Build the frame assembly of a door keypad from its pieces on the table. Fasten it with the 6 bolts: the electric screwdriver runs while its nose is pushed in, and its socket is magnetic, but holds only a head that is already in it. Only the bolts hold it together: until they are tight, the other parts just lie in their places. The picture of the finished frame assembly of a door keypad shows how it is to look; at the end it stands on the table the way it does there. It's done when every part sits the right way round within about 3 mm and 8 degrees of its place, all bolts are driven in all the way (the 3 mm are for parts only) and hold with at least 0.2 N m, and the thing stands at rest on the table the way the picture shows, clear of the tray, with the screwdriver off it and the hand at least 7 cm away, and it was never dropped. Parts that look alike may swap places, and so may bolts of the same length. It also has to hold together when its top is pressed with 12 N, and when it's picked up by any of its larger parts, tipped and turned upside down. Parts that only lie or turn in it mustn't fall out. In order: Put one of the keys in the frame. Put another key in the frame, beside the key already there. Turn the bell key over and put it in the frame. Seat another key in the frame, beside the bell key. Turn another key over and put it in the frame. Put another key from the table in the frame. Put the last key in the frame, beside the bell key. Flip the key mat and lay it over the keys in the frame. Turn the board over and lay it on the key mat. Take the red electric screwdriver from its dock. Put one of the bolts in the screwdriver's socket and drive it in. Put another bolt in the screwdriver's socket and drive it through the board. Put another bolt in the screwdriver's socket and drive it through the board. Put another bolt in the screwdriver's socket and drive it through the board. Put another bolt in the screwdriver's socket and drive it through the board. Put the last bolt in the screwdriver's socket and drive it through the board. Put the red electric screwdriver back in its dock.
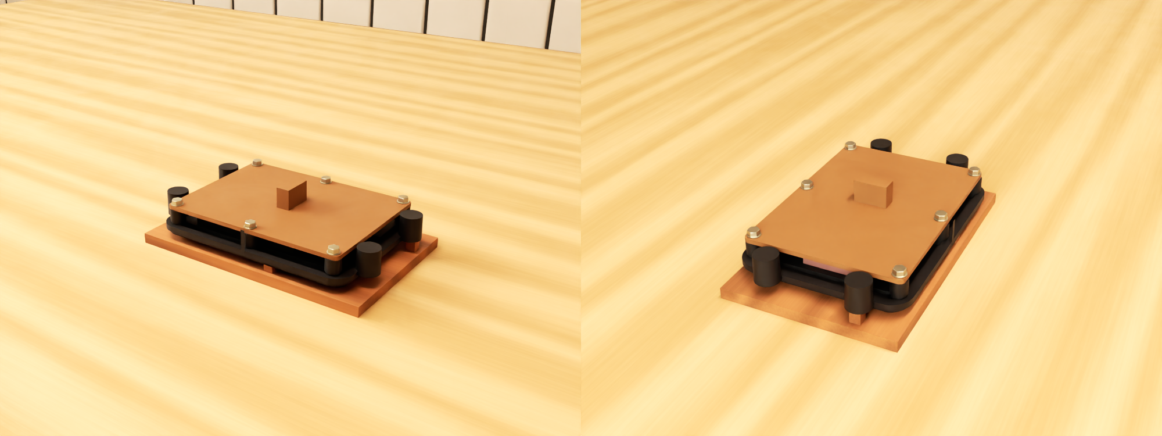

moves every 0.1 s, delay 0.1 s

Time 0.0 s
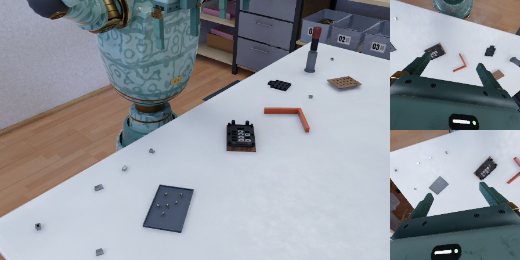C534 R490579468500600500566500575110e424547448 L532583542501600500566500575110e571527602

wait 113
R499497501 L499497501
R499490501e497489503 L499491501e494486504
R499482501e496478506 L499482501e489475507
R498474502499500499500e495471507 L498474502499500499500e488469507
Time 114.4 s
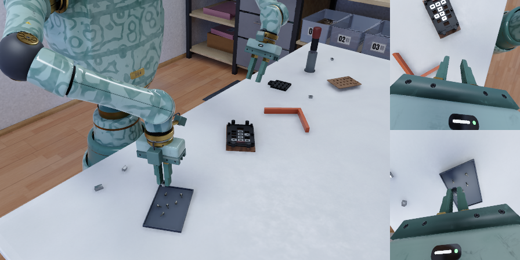C534 R482657428504600495596495472011e418568418 L550638535472591469426500567028e546567618

R523496533497465501500
R523497533497465501500
R524498533496465502500
R524498533496465502500
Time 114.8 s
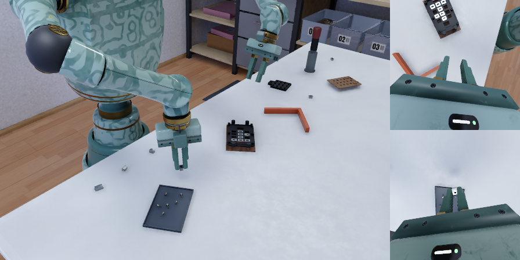C534 R491656440505600493598496518011e431566423 L550638535472591469426500567028e546567618

R523497533496466502500
R524497533496466502500
R525497532496465502500
R526497532496465503500
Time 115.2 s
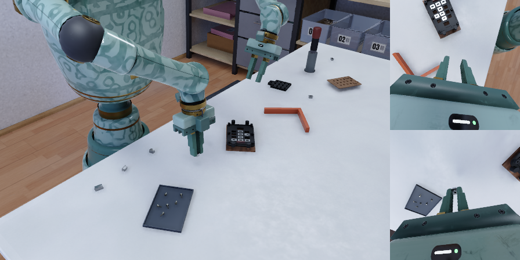C534 R503655456506599489572503569011e445564431 L550638535472591469426500567028e546567618

R525497532496466503500
R522497529496469503500
R519497524496473502500
R513498516497481501500
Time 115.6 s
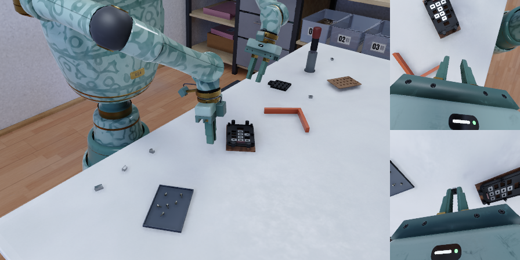C534 R513654469507599487530510595011e458562443 L550638535472591469426500567028e546567618

R508499510498488501500
hold
R501500502500498500500
hold
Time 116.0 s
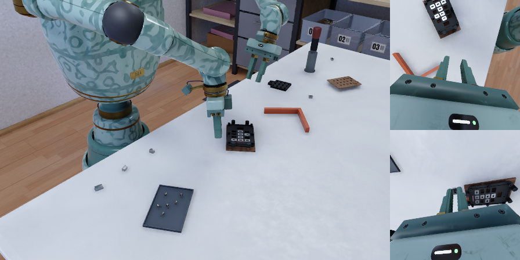C534 R518654474508599485509514599011e462562449 L550638535472591469426500567028e546567618

hold
hold
hold
B500506500
B500517500
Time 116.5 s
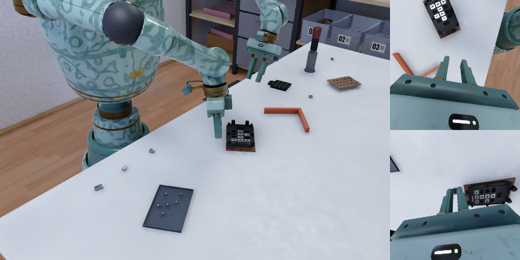C534 R518654474509599486509514599011e462562449 L550638535472591469426500567028e546567619

B500528500
B500534500
B500535500
B500530500
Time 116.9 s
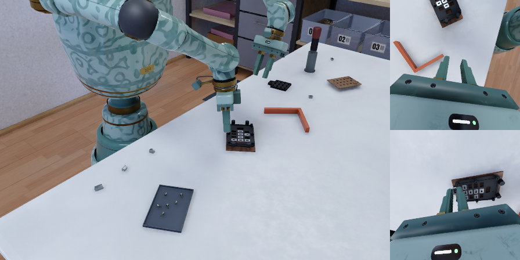C534 R526654484509599486509514599011e468562456 L558638545472591469426500567028e553567626

B500519500
hold
hold
hold
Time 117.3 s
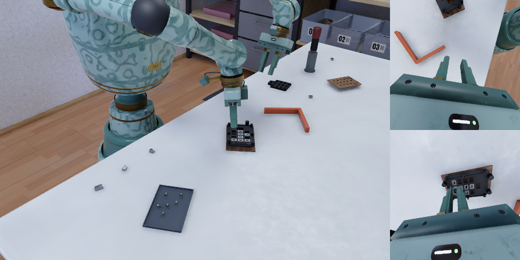C534 R530654489509599485509514599011e474562463 L563638550472591469426500567028e558567633

hold
hold
hold
hold
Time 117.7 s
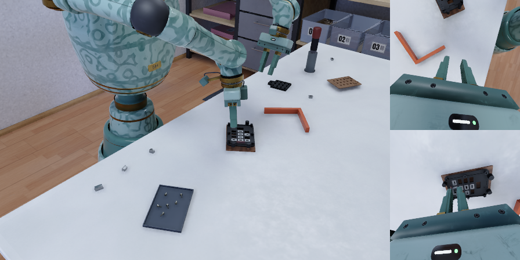C534 R530654489509599486509514599011e474562463 L563638550472591469426500567028e558567633

hold
hold
hold
hold
R500502501
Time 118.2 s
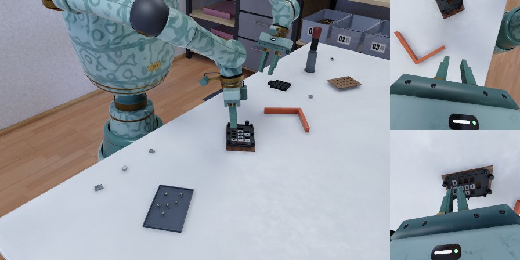C534 R530654489509599486509514599011e474562463 L563638549472591469426500567028e558567633

R501507503
R502512504
R503515504
R503513504
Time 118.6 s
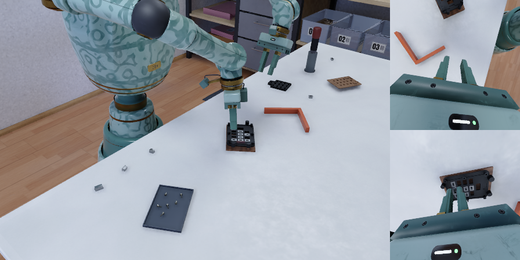C534 R531657489508599486509514599011e475564464 L563638549472591469426500567028e558567633

R502507502
R500501501
hold
hold
